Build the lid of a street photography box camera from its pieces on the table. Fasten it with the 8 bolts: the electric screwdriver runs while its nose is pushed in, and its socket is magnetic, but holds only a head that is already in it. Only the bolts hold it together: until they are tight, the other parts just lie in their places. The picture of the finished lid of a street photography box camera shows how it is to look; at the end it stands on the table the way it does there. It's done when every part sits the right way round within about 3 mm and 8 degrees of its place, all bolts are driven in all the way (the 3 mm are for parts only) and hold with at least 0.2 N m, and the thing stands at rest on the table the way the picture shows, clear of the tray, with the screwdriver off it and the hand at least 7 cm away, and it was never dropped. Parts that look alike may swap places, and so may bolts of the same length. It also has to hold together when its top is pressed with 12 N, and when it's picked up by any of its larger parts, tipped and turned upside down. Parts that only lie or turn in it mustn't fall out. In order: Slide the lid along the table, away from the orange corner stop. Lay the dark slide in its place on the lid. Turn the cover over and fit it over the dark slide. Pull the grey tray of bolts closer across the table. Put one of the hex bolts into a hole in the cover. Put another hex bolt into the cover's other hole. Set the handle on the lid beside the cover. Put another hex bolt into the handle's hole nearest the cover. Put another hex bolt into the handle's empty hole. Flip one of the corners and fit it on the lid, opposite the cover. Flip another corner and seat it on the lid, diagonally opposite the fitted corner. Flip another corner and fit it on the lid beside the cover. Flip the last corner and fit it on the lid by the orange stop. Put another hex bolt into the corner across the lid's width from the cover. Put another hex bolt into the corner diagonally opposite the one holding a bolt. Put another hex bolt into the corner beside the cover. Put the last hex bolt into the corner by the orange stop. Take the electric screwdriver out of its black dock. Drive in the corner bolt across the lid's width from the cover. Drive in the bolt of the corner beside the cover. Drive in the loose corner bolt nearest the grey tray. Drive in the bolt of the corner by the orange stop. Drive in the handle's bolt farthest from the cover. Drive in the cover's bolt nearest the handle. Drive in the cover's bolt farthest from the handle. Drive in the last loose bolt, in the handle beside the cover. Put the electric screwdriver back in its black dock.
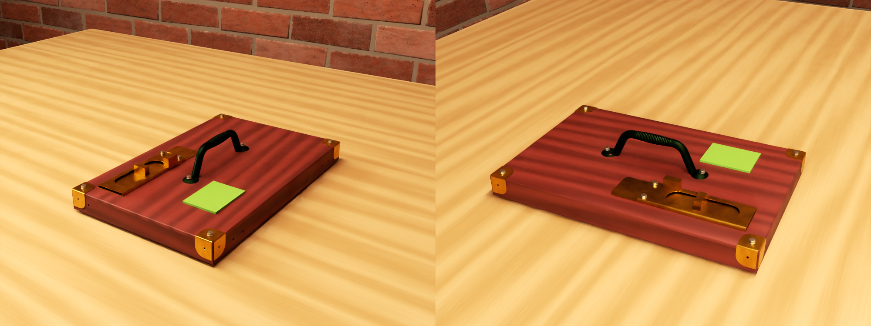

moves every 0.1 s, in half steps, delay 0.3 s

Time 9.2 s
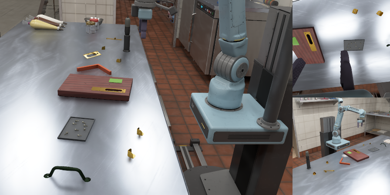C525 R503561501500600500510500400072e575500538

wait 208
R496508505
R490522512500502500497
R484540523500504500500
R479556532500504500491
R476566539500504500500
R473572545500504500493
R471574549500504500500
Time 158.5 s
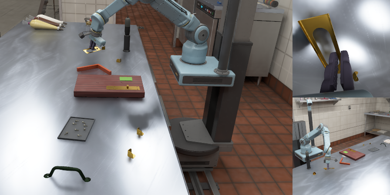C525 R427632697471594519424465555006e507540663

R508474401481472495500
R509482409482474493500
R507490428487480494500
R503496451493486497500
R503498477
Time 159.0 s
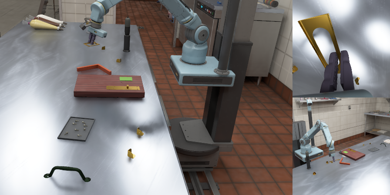C525 R430619673473596496411477539006e514530665

R501500493498498499500
hold
hold
hold
hold
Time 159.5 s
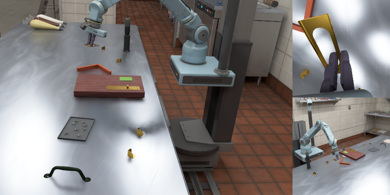C525 R431617662477596487406482530006e515530665

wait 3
B500508500
B500523500
B500537500
B500545500
B500543500
B500533500
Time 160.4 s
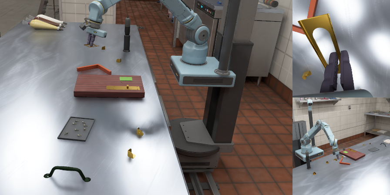C525 R431617658477596486406482530006e515530661

B500516500
hold
hold
hold
hold
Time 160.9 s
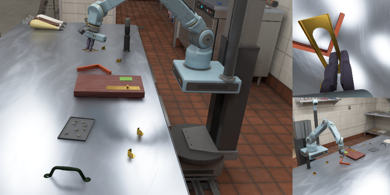C525 R433617638477596487406482530006e517530642

hold
hold
hold
hold
hold
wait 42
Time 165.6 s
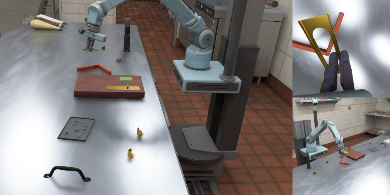C525 R433617639477596486406482530006e517530643

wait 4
R500500497
R503500484498496499500
R505500465494490498500
R505502443491484495500
R507506425488480493500
R508512414486476491500
R508518408485472490500
R506528410485470490500
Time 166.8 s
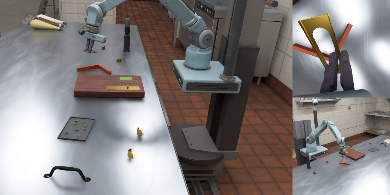C525 R434618630481596480404486523006e516531642

R505540414486470489500
R503550436488476490500
R503556456489480491500
R502550478494488495500
R501536493
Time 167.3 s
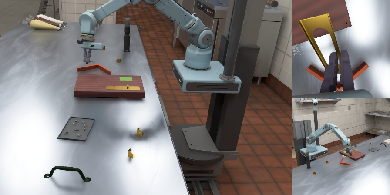C525 R436625606498593465400497498006e510540639

R500518497
hold
R500500500
hold
hold
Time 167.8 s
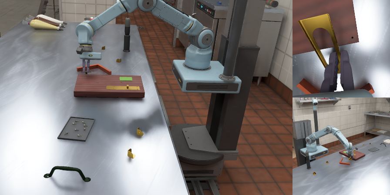C525 R436635602504592461400500491006e504549638

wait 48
R502506501498498499500
R503516503500496497500
R502518504500496497500
R503514503498498499507
hold
R500502500
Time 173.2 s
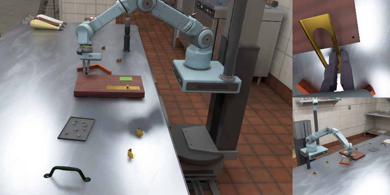C525 R436637602505592461401501489006e503550638

hold
hold
R499500502
R497498500
R497498500
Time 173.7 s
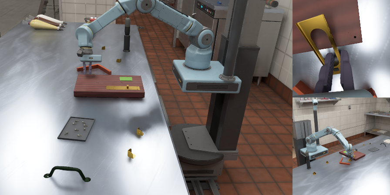C525 R436638602506592460401501489013e502551639

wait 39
R499492504
R500480510
R501480508506500499500
R500490500513500500505
R499494489520500504500
